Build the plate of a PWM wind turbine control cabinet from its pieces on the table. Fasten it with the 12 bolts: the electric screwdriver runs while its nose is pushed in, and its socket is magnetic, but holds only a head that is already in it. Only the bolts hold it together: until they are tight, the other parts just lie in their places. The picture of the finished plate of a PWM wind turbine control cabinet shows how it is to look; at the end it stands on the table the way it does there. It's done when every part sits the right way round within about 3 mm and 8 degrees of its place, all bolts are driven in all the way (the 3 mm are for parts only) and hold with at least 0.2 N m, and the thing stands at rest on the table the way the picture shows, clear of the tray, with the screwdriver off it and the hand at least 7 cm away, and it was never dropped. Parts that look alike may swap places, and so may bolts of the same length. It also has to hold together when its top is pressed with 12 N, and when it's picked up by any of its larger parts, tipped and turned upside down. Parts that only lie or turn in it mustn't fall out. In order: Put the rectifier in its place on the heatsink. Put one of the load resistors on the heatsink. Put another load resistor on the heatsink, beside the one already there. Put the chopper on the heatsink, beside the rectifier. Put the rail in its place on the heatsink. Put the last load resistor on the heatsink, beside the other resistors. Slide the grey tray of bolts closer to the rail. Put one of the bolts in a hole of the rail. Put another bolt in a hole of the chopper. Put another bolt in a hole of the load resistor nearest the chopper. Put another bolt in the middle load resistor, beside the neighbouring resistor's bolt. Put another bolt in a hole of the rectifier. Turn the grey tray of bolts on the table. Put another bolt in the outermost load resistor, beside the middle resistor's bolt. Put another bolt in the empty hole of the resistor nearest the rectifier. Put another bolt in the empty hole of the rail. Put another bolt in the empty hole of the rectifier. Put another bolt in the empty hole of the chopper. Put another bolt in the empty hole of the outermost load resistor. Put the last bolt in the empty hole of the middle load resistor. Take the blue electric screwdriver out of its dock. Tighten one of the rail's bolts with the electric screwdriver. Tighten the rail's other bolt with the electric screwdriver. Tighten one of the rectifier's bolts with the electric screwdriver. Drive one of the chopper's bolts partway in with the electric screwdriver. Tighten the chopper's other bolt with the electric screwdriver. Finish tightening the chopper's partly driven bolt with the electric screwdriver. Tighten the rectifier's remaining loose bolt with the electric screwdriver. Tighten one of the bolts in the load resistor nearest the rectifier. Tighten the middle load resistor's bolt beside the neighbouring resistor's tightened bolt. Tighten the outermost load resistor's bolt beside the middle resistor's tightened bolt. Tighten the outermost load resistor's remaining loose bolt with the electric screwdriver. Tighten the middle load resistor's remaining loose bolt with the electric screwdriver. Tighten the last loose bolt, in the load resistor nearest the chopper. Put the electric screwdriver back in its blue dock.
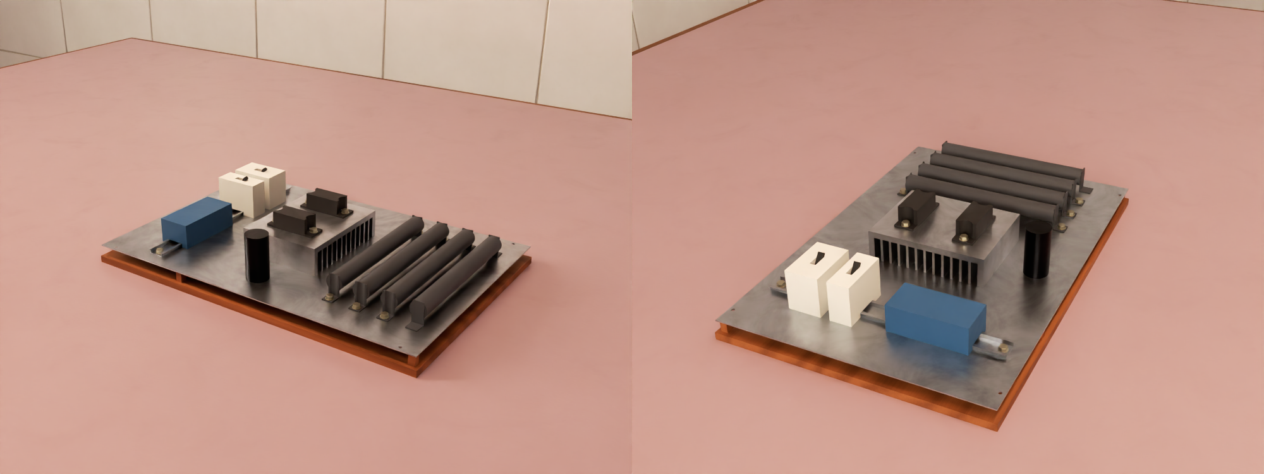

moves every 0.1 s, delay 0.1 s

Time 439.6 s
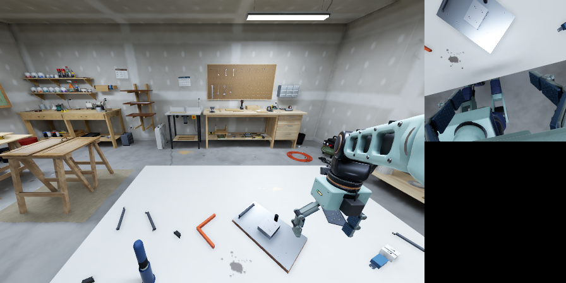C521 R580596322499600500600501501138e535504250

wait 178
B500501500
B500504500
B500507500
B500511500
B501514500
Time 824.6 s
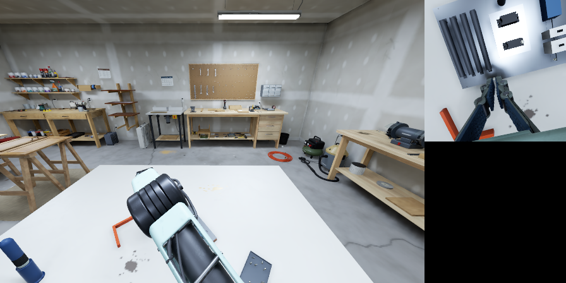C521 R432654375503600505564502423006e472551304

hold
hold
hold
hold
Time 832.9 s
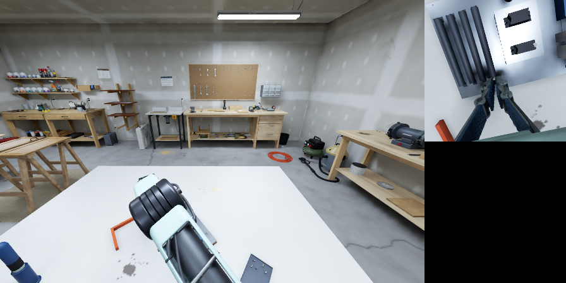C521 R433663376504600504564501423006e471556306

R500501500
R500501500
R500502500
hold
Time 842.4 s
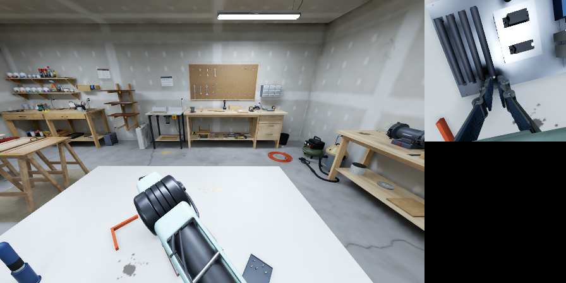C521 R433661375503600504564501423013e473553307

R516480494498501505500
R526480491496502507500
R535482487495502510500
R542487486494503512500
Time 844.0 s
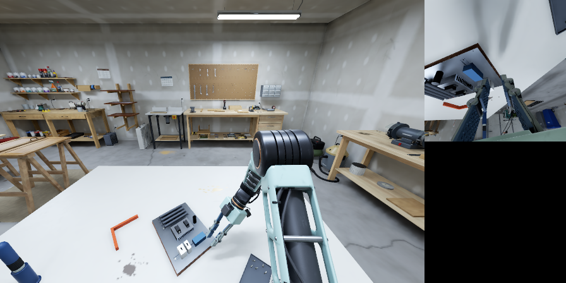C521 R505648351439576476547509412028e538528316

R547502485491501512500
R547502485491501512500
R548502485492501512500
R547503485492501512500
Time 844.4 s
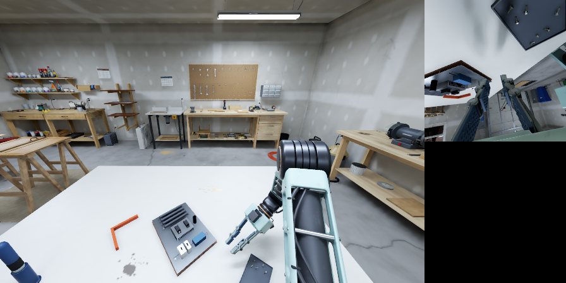C521 R524649346427562470543507410028e551536321

R545505485491501512500
R543510485492501511500
R541516486493501510500
R535520488493501509500
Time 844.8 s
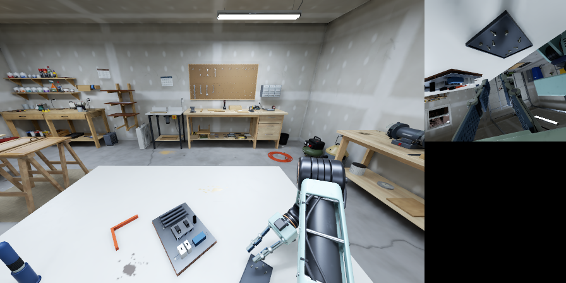C521 R544651339417544465541503409028e568550325

R527522490495501507500
R518520494497500504500
R509514497498500502500
R503508499
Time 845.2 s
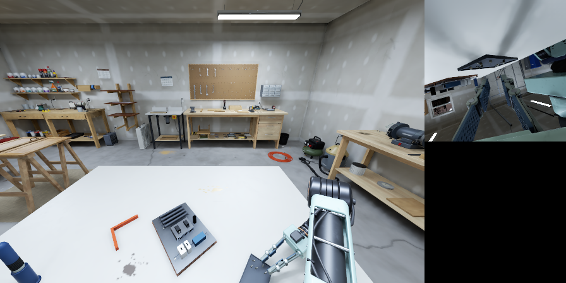C521 R557660336413531463539500408028e579567327

R501503499
hold
hold
hold
hold
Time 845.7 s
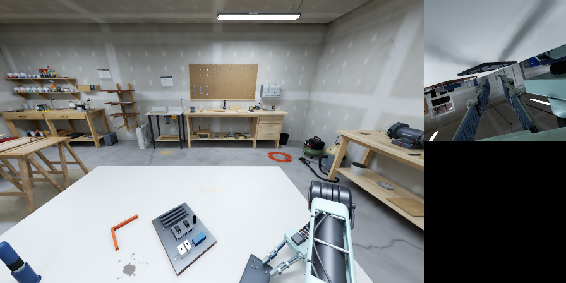C521 R558662335412530463539500408028e580570328

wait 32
R500500500500500500490
R499502500
R499504501500500500484
R499506501500501500500
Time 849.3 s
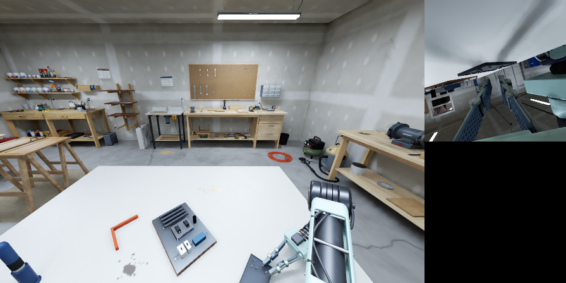C521 R558662335412531463539500408017e580570328

R499509500
R499510500500501500500
R499509501
R500507501
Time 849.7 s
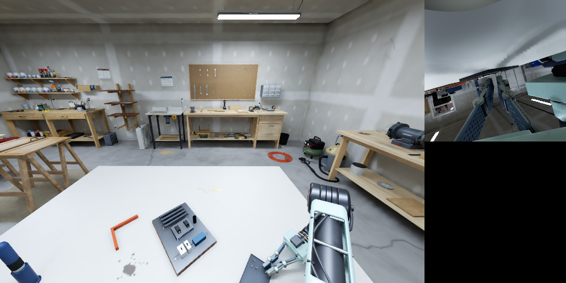C521 R557666335412530464538499407010e581573328

R500507500
R500505500
R500503500
hold
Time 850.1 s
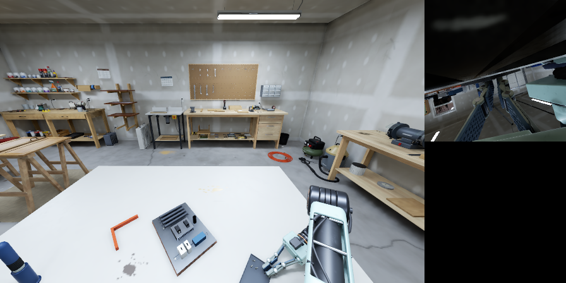C521 R557668336412530464538499407010e581575329

hold
R500502500500500499500
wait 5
R500502500500500500495
R500502500500500500495
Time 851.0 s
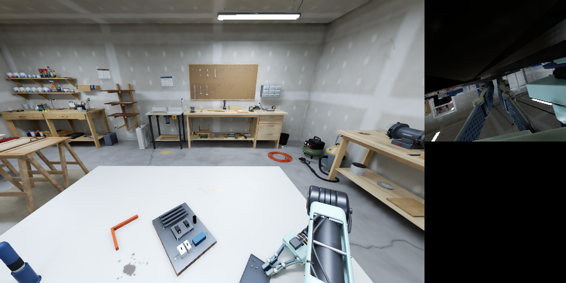C521 R557668336412530464538499407010e581575329

R500502500500500499495
R501500500
hold
hold
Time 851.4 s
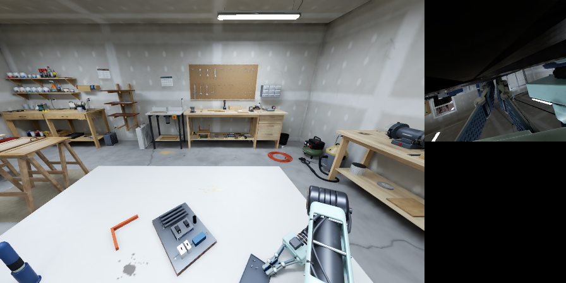C521 R557668336412530464538499407006e581575329

R500502500
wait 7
R500501500
R500500500
R500497500
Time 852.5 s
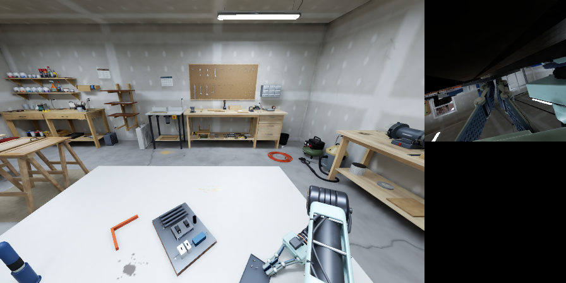C521 R557668336412530464538499407006e581575329

R500494500
R498491501501500500500
R495489502501500499500
R489484504502500498500
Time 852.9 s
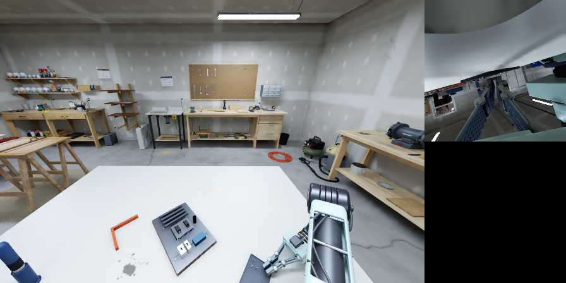C521 R556665336412531464538499407006e581573328

R483479506503500496500
R476476509504499494500
R468475511505499492500
R462478513506499491500
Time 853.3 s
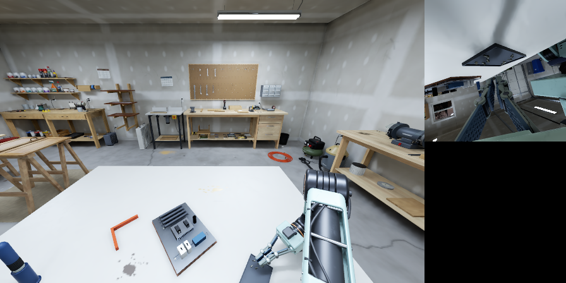C521 R545655339416542466538502408006e570554326

R460483514506498491500
R458489516507498490500
R456494517507499489500
R455497516507498489500e461475492
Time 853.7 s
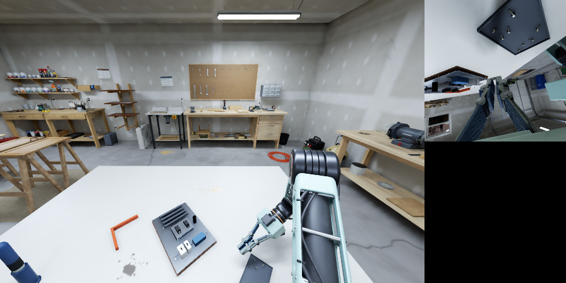C521 R529650345423556469541505409006e559542323

R454498516507498489500
R454499516508498489500
R454499517508498488500
R453499518507498488500
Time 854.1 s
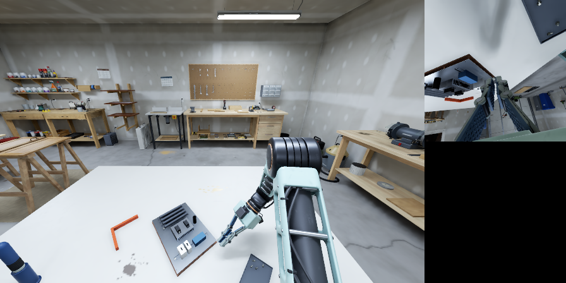C521 R508649352435571473545508411006e542532319

R452499518507498489500
R453500517508498489500
R453499517508498488500
R453500517507498488500
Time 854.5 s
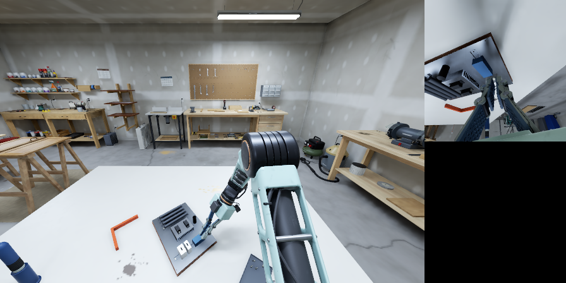C521 R487649359450584480550509414006e527527314

R454500517507498488500
R455500516507497489500
R455500516507497489500
R455501517506497488500
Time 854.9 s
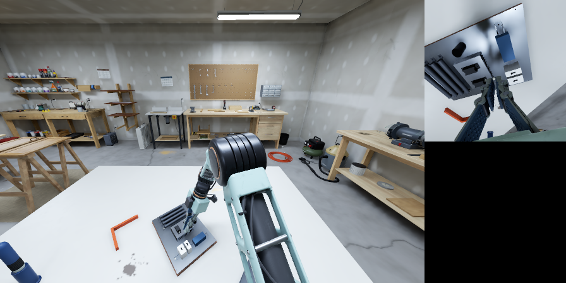C521 R466649366467593487555508417006e510528311

R454502517506497488500
R455503516506498488500
R456504515507498488500
R458507515506497489500
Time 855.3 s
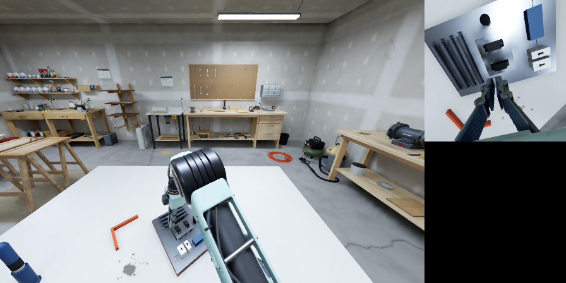C521 R446650373485599495560504420006e492537310

R464511514505497491500
R471514511504498493500
R477515508503499495500
R487512505502499497500
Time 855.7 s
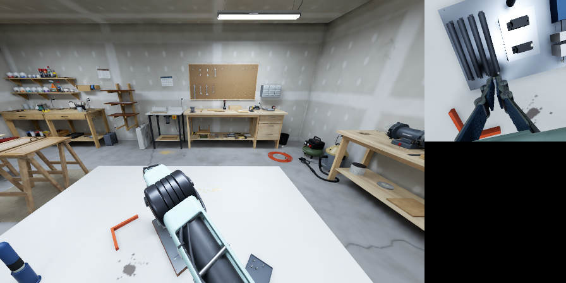C521 R431654378499600501563501422006e477552310

R495509503
R498504501501500500500
hold
hold
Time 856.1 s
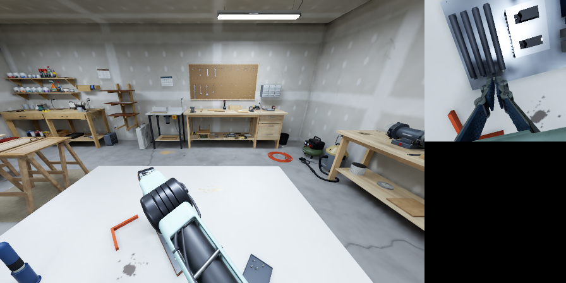C521 R428658379501600502563501423006e474558311

hold
hold
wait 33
R501501500
R501502501
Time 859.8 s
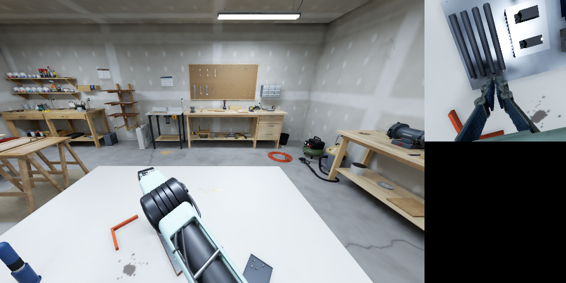C521 R428658379501600502563501423006e474558311

R501504502
R501507502
R502509501
R502509501
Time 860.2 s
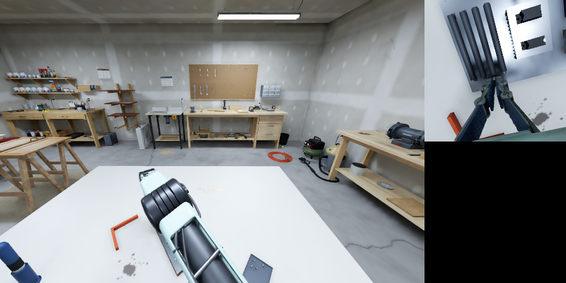C521 R428660380501600502563501423006e474559312

R502507501
R501504501
R500502500
hold
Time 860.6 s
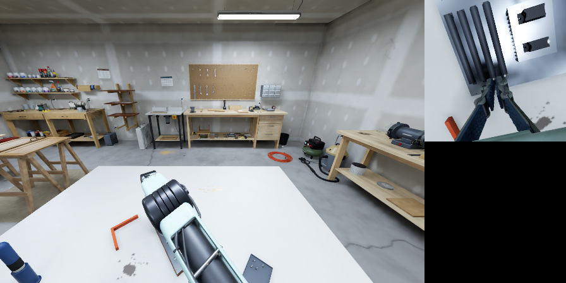C521 R429663380501600502563501423006e473560312

hold
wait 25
R500500499501500499500
R500501499
hold
